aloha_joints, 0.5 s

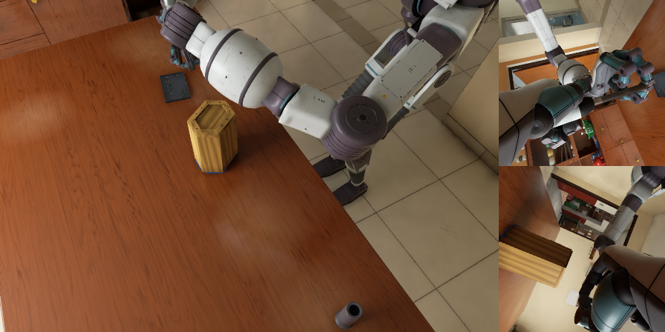R joints 93 65 -77 102 -8 42 0, 740 -160 246, 73 67 -14, -66 74 11, 0, tips 24 50 133, 28 65 135, 9 56 79. L joints 110 23 -72 88 -56 47 58, 775 -215 376, 53 -74 -41, 83 56 6, 0, tips 83 -119 97, 31 -46 94, 7 -40 77. Torso joints 414. Base. Camera 962 710 1008, -26 -49 -83, -89 46 1
[1.924, 0.408, -1.265, 1.533, -0.983, 0.827, 1.004, 0.00, 0.083, -0.119, 0.097, 0.031, -0.046, 0.094, 0.007, -0.040, 0.077, 1.619, 1.133, -1.345, 1.789, -0.139, 0.739, 0.004, 0.00, 0.024, 0.050, 0.133, 0.028, 0.065, 0.135, 0.009, 0.056, 0.079, 0.414, 0.000, 0.000, 0.000]

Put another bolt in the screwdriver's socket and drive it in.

[1.928, 0.407, -1.267, 1.530, -0.982, 0.831, 1.010, 0.00, 0.083, -0.118, 0.098, 0.031, -0.047, 0.087, 0.007, -0.045, 0.070, 1.597, 1.153, -1.331, 1.845, -0.125, 0.630, -0.007, 0.00, 0.025, 0.054, 0.131, 0.029, 0.062, 0.132, 0.009, 0.056, 0.079, 0.414, 0.000, 0.000, 0.000]
